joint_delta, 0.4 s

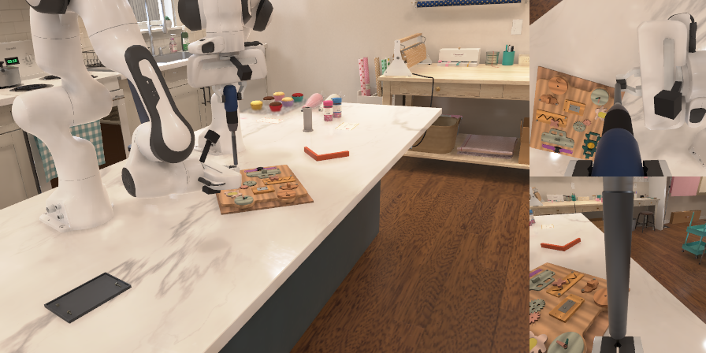R joints -16 13 13 152 106 74 -166, 484 -209 158, 39 91 -15, 92 -39 0, 2. L joints 20 37 48 75 -27 79 35, 489 -199 350, 1 -1 -100, -51 -86 0, 34. Camera 1167 -1151 567, -50 80 -35, 86 51 -6

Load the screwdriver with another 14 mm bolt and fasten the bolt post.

R502491503508519496499499 L500500500500500501500490
